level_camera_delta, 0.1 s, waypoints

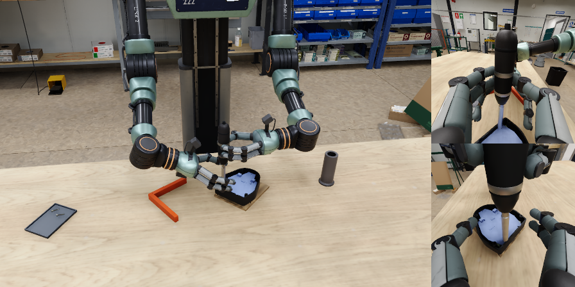R 29 630 869, 92 37 11, 12 -1 -99, 91, tips 0 -54 146, 12 53 147, -12 54 147. L 26 539 863, -97 2 -23, -23 -2 97, 24, tips 0 22 145, 12 -19 146, -12 -20 146. Base. Camera 720, 0 52 85, 100 0 0

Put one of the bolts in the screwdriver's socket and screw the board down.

R484483501502500492484t500508500i500492500m500492500 L501502502500500500485t500473487i500522492m500523490 B500500500
